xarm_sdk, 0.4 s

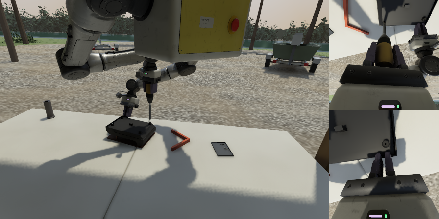R 466 0 839, -24 41 -88, 87 50 0, 9. L 312 -58 1021, -1 0 -100, 96 29 -1, 37. Base. Camera -399 413 1287, 72 -57 -40, -61 -79 3
right.set_servo_cartesian([466.1, 0.3, 839.0, -179.8, -28.1, 119.8])
right.set_gripper_position(84)
left.set_servo_cartesian([311.9, -58.5, 1021.5, -179.6, -0.1, 107.0])
left.set_gripper_position(331)
base.move(0.0, 0.0, 0.0)

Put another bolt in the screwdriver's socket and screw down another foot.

right.set_servo_cartesian([463.8, -0.3, 832.4, -179.7, -27.7, 119.7])
right.set_gripper_position(88)
left.set_servo_cartesian([312.3, -58.2, 1015.5, -179.6, -0.1, 107.0])
left.set_gripper_position(241)
